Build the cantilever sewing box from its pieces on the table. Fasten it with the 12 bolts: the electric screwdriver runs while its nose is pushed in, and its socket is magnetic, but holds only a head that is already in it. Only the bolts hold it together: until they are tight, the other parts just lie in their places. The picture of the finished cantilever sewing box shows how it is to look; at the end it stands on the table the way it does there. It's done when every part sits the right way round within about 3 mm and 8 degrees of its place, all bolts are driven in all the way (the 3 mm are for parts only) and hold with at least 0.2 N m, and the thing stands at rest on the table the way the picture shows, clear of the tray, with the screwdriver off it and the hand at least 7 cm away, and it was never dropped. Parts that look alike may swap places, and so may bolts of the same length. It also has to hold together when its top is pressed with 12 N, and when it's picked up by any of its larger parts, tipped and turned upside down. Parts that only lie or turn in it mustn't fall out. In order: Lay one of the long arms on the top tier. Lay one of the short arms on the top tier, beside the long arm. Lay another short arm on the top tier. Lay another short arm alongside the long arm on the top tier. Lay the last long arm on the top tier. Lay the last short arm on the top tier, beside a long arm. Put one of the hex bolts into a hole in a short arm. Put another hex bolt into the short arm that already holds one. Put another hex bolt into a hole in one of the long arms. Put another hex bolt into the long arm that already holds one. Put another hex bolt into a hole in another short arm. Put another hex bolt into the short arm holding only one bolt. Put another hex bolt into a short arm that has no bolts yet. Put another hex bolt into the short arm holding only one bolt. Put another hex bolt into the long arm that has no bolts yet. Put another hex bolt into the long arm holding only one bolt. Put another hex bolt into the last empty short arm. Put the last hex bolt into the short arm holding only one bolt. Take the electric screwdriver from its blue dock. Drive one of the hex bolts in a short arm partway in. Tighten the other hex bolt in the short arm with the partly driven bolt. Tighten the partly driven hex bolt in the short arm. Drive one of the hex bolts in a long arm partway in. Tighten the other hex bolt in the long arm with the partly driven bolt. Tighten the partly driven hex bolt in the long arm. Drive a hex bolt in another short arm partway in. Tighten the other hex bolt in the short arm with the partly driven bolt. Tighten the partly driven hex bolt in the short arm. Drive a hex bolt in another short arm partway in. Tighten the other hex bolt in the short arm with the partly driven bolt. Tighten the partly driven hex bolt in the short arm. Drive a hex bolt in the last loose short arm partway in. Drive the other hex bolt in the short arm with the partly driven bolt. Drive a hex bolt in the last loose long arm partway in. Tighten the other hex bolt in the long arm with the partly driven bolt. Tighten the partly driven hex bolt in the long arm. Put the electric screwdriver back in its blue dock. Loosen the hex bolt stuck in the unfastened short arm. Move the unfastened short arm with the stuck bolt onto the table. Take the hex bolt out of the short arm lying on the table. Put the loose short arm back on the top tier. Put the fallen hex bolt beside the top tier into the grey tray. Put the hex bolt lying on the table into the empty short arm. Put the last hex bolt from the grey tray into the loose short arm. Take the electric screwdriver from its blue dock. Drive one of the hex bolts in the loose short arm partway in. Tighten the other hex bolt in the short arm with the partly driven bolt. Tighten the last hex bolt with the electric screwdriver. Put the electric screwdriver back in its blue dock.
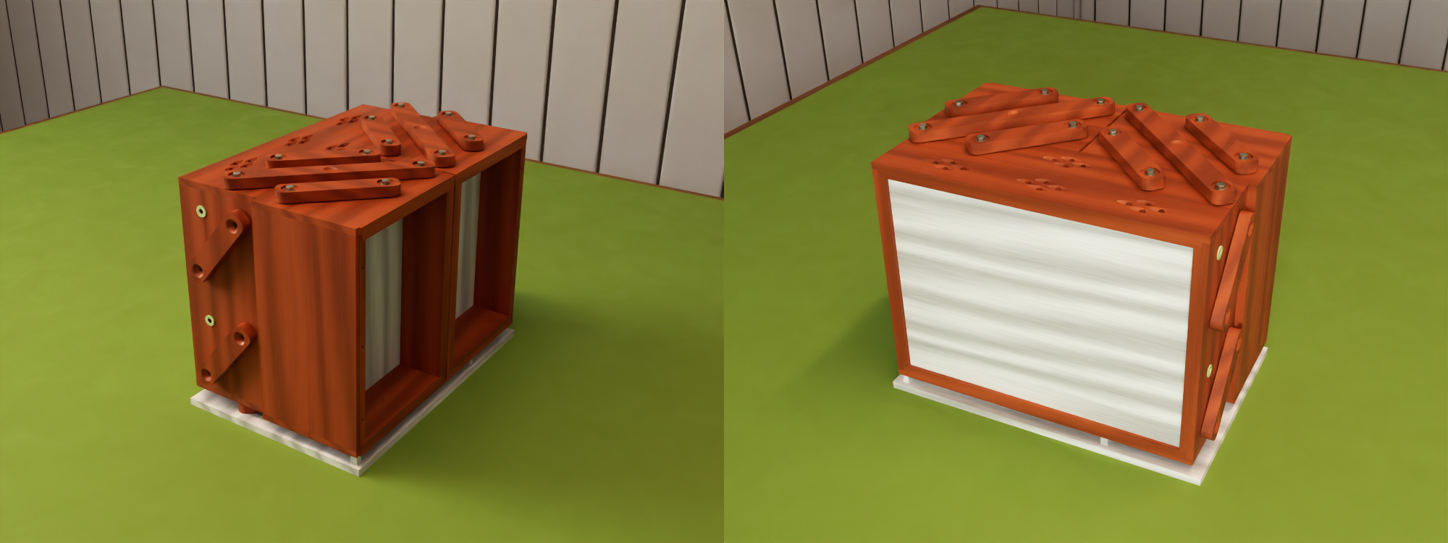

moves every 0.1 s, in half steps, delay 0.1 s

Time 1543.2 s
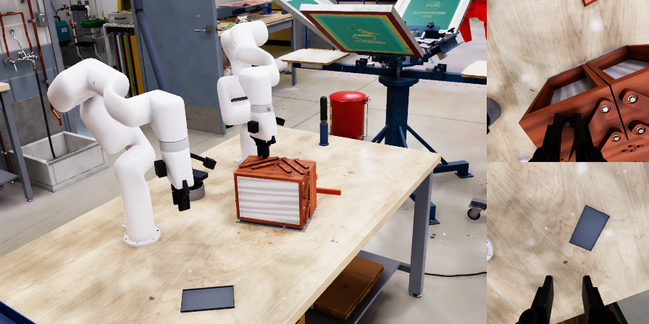C523 R446658557500600499544499410034e369591631 L504673675499600501569501428015e486588778

hold
hold
hold
hold
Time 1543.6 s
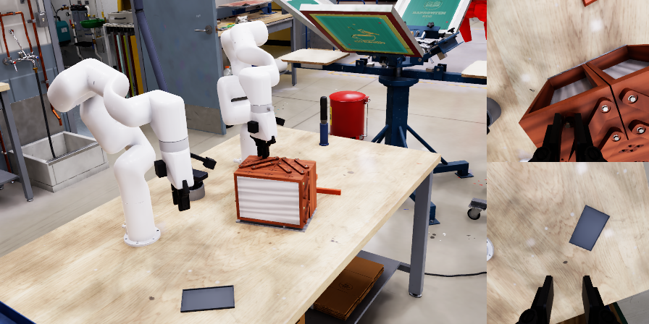C523 R446658557500600499544499410034e369591631 L504673675499600501569501428015e486588778

hold
hold
hold
hold
